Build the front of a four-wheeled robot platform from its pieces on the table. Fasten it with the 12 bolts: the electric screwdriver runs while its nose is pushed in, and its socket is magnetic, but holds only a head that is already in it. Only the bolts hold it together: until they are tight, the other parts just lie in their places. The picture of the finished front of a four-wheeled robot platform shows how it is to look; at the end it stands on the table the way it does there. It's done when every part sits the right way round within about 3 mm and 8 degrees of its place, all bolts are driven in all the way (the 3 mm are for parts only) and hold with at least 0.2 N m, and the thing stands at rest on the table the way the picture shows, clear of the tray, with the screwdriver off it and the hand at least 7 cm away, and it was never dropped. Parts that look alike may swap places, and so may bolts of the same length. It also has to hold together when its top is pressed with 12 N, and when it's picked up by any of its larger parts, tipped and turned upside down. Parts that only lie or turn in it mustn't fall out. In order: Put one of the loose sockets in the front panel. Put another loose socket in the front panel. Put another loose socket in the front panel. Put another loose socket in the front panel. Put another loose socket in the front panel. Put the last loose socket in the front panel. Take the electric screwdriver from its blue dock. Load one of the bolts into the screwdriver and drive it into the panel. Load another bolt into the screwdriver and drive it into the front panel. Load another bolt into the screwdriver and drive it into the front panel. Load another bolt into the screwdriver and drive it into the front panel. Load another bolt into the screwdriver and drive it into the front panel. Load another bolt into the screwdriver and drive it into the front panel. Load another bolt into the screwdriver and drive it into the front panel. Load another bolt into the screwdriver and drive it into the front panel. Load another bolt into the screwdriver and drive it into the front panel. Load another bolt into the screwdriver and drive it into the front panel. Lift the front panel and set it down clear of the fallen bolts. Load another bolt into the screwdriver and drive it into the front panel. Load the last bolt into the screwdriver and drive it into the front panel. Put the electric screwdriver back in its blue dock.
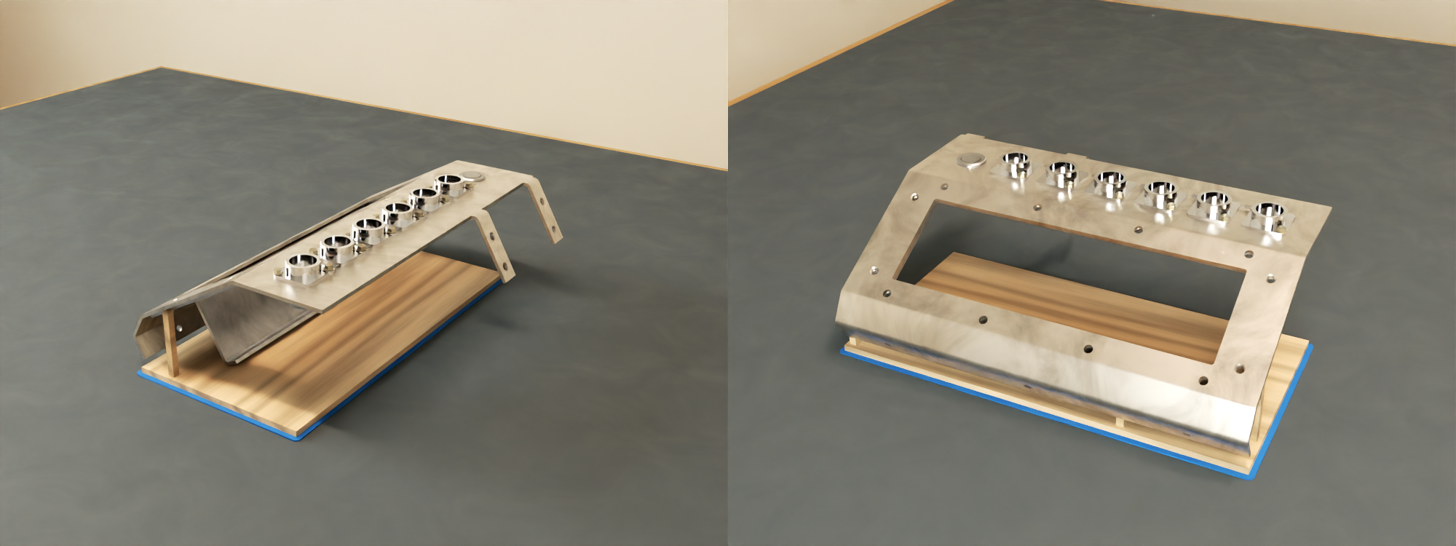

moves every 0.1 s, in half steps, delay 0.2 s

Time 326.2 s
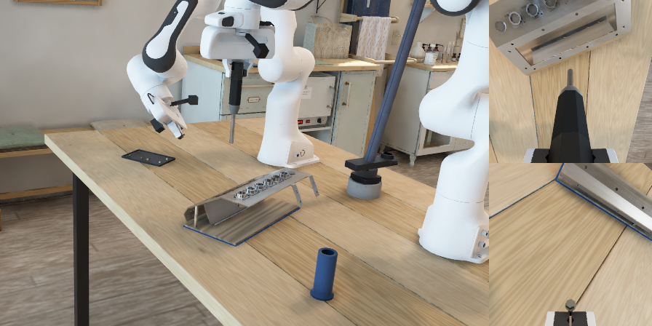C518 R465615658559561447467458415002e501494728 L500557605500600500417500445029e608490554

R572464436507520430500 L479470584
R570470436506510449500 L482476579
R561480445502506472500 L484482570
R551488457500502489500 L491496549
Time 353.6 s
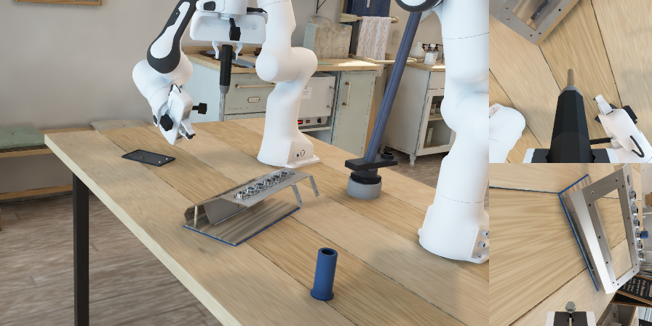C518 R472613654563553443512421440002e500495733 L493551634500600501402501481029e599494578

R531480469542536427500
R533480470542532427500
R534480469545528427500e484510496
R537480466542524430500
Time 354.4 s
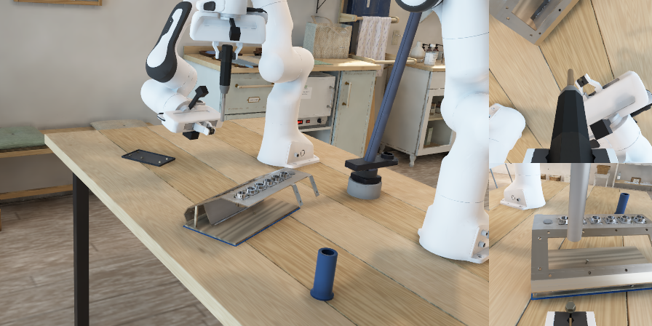C518 R488605639572522434433497426002e496497729 L493551634500600501402501481029e599494578

R512498487
hold
hold
hold
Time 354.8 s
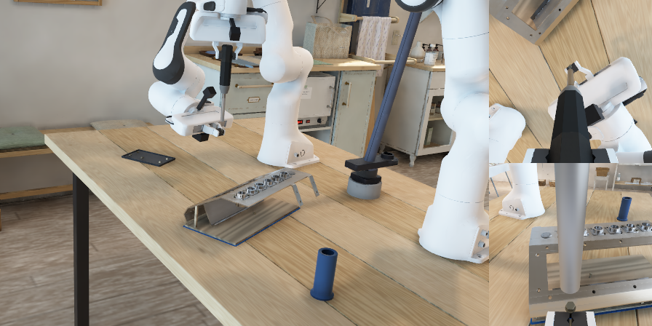C518 R493604634572521434433500426002e497496726 L493551634500600501402501481029e599493578

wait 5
L500502500
L500510500
L500518500
L501522499
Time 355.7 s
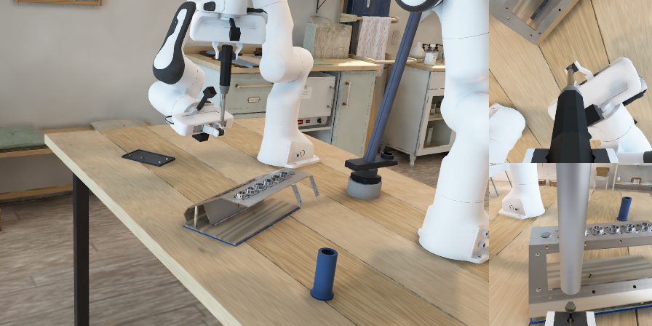C518 R493604634572521434433499426002e497496726 L493552634500600501402501481029e599493578

L501518499
L501512499
L500504500
L499502501
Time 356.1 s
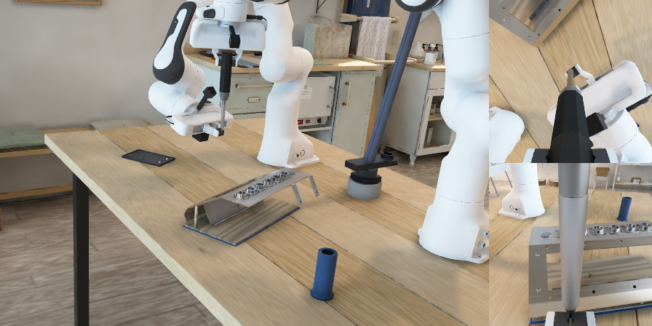C518 R493604634572521434433499426002e497496726 L493557634500600501402501481029e599494578

hold
hold
hold
hold
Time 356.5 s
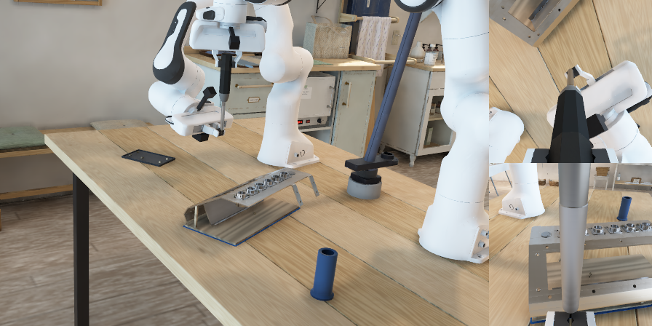C518 R493604634572521434433499426002e497496726 L493557634501600501402501481029e599494578

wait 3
L500500500500484500500
L500498500500460500500
L500498500500440500500
L500498500500428500500
L500498500500422500500
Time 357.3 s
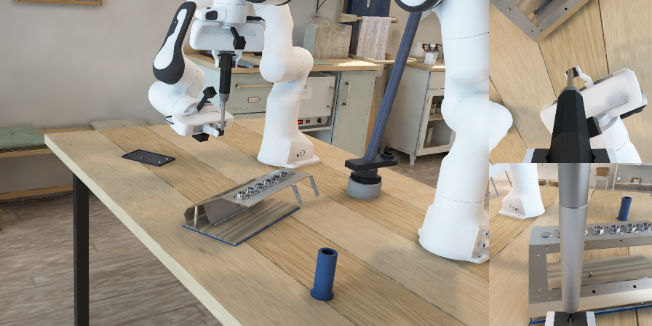C518 R493604634573521434433499426002e497496726 L493557634500600501408501462029e599494578

L500498500500422500500
L500498500500422500500
L501498501499424499500
L501498501499452499500
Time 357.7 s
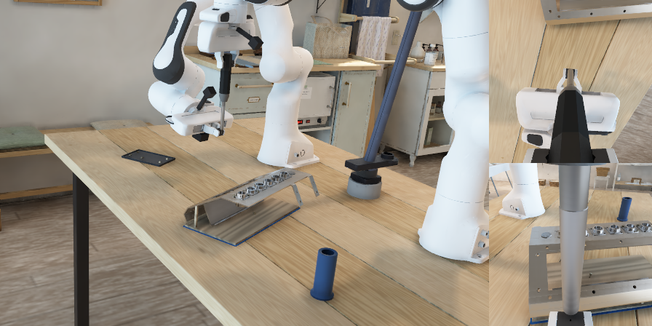C518 R493604634573521434433499426000e497496726 L493557634500600501450501413028e600493579

L500500500500494500500
L500500500500516500500
hold
hold
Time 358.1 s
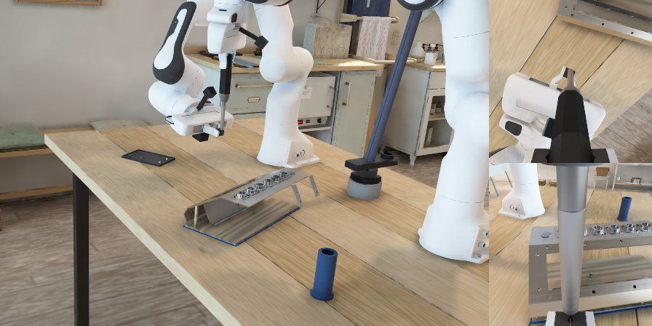C518 R493604634572521434433500426001e497496726 L493557634500600501466500406028e600493580

L500498500500498500500
hold
hold
hold
